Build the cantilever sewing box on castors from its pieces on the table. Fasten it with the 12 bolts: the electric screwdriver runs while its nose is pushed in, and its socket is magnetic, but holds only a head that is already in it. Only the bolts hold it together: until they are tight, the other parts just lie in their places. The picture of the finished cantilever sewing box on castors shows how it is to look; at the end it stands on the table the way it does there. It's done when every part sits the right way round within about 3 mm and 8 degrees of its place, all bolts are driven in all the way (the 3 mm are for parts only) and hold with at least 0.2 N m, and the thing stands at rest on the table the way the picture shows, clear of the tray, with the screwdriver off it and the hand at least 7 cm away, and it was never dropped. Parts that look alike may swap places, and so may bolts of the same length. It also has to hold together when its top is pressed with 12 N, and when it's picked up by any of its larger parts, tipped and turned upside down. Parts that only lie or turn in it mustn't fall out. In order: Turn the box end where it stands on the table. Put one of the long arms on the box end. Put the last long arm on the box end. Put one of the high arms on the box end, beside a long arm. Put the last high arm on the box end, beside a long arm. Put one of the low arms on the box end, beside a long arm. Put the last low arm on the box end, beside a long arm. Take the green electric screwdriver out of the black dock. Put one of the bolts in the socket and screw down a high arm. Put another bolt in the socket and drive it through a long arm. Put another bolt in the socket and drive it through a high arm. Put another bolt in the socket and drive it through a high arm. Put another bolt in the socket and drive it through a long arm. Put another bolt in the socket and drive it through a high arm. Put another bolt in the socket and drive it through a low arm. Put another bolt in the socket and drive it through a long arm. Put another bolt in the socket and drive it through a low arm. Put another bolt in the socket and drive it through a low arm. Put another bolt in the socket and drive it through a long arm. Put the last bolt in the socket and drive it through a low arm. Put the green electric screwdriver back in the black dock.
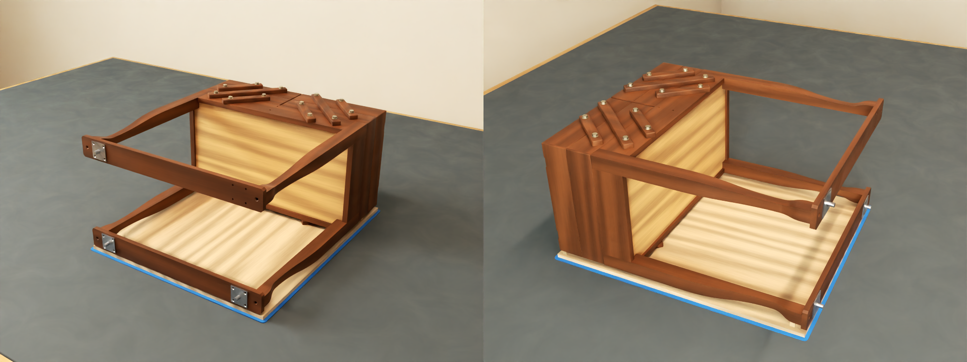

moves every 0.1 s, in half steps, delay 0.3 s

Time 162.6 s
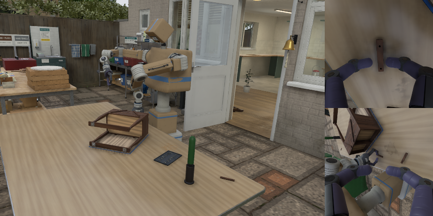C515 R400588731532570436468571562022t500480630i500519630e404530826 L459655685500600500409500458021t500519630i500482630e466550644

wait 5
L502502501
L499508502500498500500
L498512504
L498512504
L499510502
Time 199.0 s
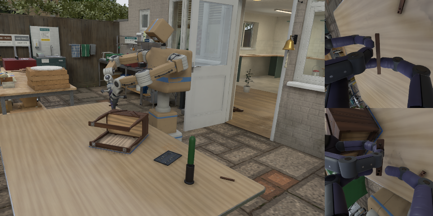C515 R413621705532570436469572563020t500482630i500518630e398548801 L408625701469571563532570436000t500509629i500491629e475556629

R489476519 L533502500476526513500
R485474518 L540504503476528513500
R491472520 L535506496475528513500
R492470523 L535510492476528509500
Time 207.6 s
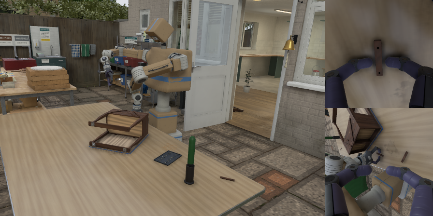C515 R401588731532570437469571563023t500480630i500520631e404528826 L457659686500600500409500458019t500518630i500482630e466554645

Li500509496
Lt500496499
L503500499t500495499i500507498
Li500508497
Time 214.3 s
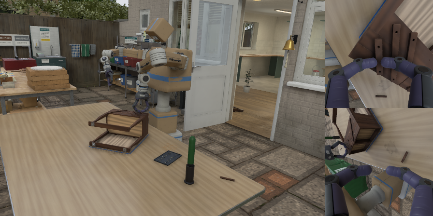C515 R402588731532571437469571563023t500480630i500520631e404528826 L468618644493600496410492458006t500512630i500489630e496523607

L502502501
L502502501
hold
hold
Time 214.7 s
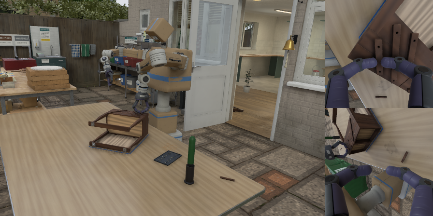C515 R401588731532571437469571563023t500480630i500520631e404528826 L467618644493600496410492458006t500512630i500489630e495523607

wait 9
L502496501
hold
hold
L504498500
L504500500
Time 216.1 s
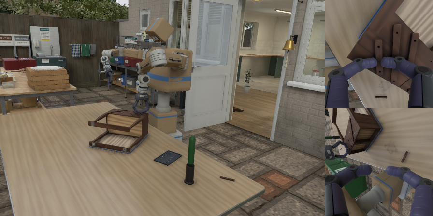C515 R401588731532571437469571563023t500480630i500520631e404528826 L467618644493600496410492458006t500512630i500489630e495523607

hold
L502502501
hold
hold
hold
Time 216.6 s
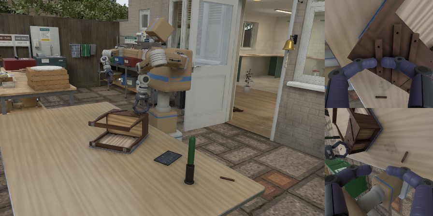C515 R401588731532571437469571563023t500480630i500520631e404528826 L468619644493600496410492458006t500512630i500489630e495524607

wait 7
Lt500496497i500506497
Lt500501500i500501500
Lt500502500i500498500
Lt500504500i500495500
Lt500505500
hold
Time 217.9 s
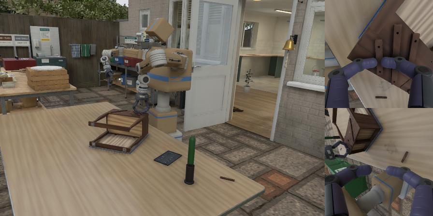C515 R402588731532571437469571563023t500480630i500520631e404528826 L468619644493600496410492458006t500512630i500490629e495524607

hold
Lt500502501
L503492499
L503480499i500499500
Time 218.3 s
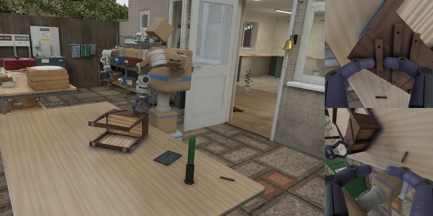C515 R402588731532571437469571563023t500480630i500520631e404528826 L468619644493600496410492458015t500517629i500485629e495524607

L502466501t500502500i500497501
L502456501t500501500
L504454502t500502500i500497501
L504460500t500501500
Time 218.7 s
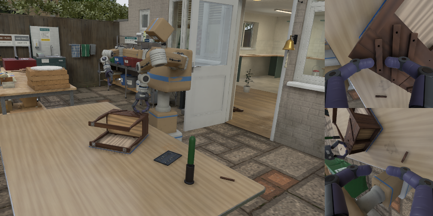C515 R401588731532571437469571563023t500480630i500520631e404528826 L468616644493600496410491458018t500518630i500484630e496521607

L502474501
L502486501i500499500
hold
hold
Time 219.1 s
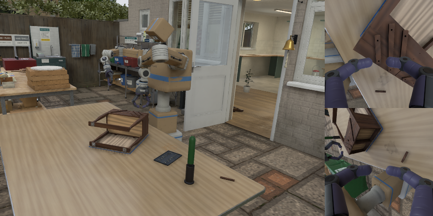C515 R402588731532570437469571563023t500480630i500520631e404528826 L468608644492600496410491458022t500520630i500481631e499516607

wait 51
R507504499502500501500 L499496502502500501500
R513518495508502501500 L495492502505500502500
R525538489517504506500t500501500i500499500 L486486502513500506500
R535558485527506508500 L478480505521502507500
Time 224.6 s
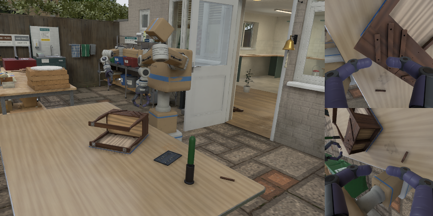C515 R401588731532571437469571563023t500480630i500520631e404528826 L468608644493600496410492458023t500520630i500481631e499516607

R544574480533508510500 L471476506525502509500
R547580479534510511500 L468474507528502511500
R547578479534510511500 L465472508530502511500
R548576482535510514500 L465472508530502511500
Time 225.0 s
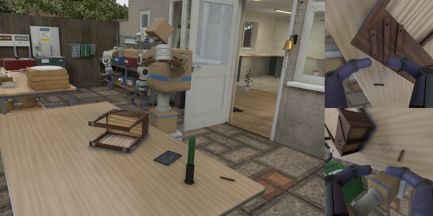C515 R407598729527580447468560574021t500481630i500519631e400530817 L464605645489599507410493457023t500520630i500481631e506517603

R549578483535512514500 L465470510530502511500
R549578485534512513500e501520373 L465470508530502511500e526512490
R544576485533512515500 L464470508532500512500
R540570485534510518500 L464470508531500514500
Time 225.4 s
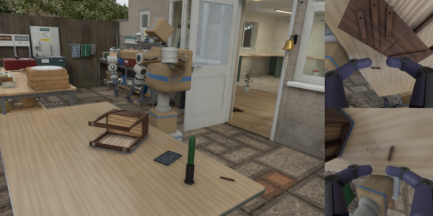C515 R416616725517593467470537588021t500481630i500519631e397533796 L456599647482595527410495458023t500520630i500481631e513520600

R533568484530510516500 L465472508529500513500
R525572487525508512500 L465474508528500511500
R516574494516506507500 L467476509526500510500
R504568500506502505500 L474480510520500509500
